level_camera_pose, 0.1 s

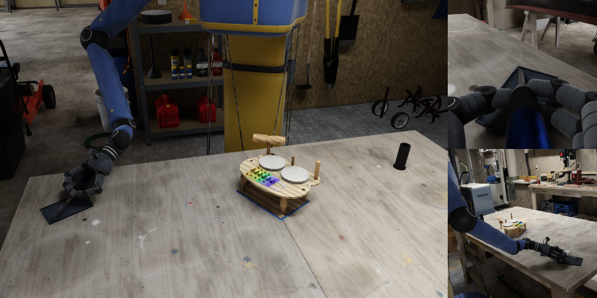R -512 753 998, -47 37 -80, -87 -2 50, 9, tips 0 -18 157, 15 14 159, -15 13 159. Base. Camera 793, 0 50 87, 100 0 0
R372688499453537420413498550009t500500500i500500500m500500500 B500500500

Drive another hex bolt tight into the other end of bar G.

R372688499454538420413499550001t500514492i500486492m500490494
